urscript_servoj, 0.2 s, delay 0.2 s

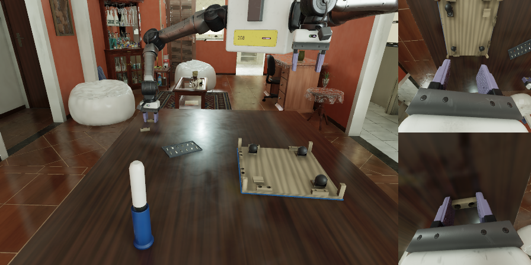R joints 34 73 -83 101 -119 49 14, 326 -463 15, 0 0 -100, 40 -92 0, 46. L joints 102 61 -103 117 94 -86 -110, 453 299 368, 0 0 -100, 26 -97 0, 55. Torso joints 428. Base. Camera 1256 418 466, -79 -48 -39, -53 85 1
servoj([0.5966, 1.2761, -1.4406, 1.7544, -2.0797, 0.8571, 0.2477]) # right
rq_move(131) # right
servoj([1.7831, 1.0717, -1.7899, 2.0503, 1.6491, -1.4986, -1.9161]) # left
rq_move(105) # left
set_torso([0.428])
set_base([0.000, 0.000, 0.0000])

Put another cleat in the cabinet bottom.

servoj([0.6199, 1.3226, -1.4199, 1.8232, -2.0592, 0.9029, 0.2501]) # right
rq_move(158) # right
set_base([0.000, 0.000, -0.0001])
